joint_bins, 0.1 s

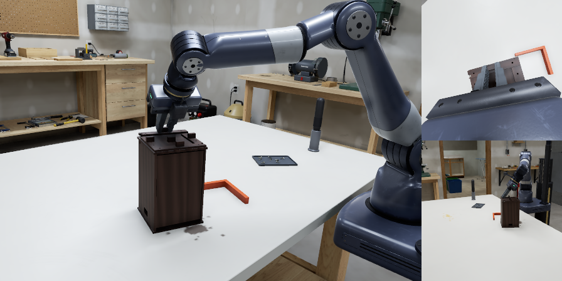R joints -55 46 52 -35 74 82, 512 424 220, 55 -19 -81, -34 -94 -1, 17. Torso joints 405. Base. Camera -118 953 436, 64 -71 -29, -73 -68 6

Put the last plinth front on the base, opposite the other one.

128 128 128 128 128 128 0 128 128 128 128
